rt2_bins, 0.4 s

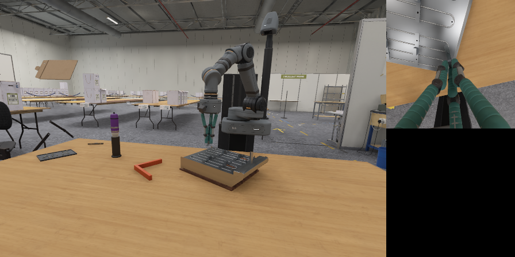R 435 -148 862, 0 0 -100, 43 -90 0, 10. Base. Camera 1294 -61 1086, -96 -19 -19, -20 98 2

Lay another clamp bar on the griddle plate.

0 134 134 128 128 129 72 255 128 128 128
